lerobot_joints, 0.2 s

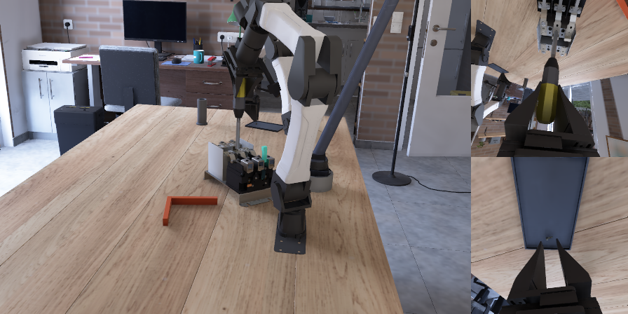R joints -56 28 90 62 90 -49, 235 -619 791, 0 0 -100, 13 99 0, 25. L joints 56 -14 85 72 91 0, 218 67 1035, 34 -49 -80, 83 56 1, 30. Camera 65 1336 1302, 12 -94 -33, -99 -14 3
{"right_j1.pos": -56.1, "right_j2.pos": 28.2, "right_j3.pos": 89.7, "right_j4.pos": 61.7, "right_j5.pos": 89.9, "right_j6.pos": -48.6, "right_grip.pos": 34, "left_j1.pos": 56.3, "left_j2.pos": -13.6, "left_j3.pos": 84.9, "left_j4.pos": 71.9, "left_j5.pos": 90.8, "left_j6.pos": 0.3, "left_grip.pos": 40}

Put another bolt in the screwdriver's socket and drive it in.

{"right_j1.pos": -56.1, "right_j2.pos": 28.2, "right_j3.pos": 89.7, "right_j4.pos": 61.7, "right_j5.pos": 89.9, "right_j6.pos": -48.6, "right_grip.pos": 34, "left_j1.pos": 56.3, "left_j2.pos": -13.3, "left_j3.pos": 84.9, "left_j4.pos": 72.0, "left_j5.pos": 90.7, "left_j6.pos": 0.3, "left_grip.pos": 27}
